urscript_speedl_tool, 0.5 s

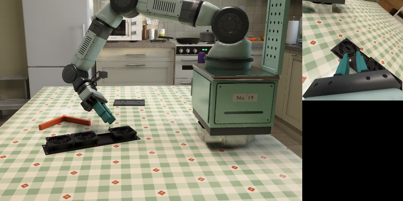R -142 338 1038, 61 57 -55, -34 -44 -83, 24. Camera 400, 0 25 97, 100 -1 0

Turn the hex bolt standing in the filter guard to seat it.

speedl(in_tool([0.002, 0.001, 0.003, 0.78, -0.51, -1.46]), a=5)
rq_move(189)
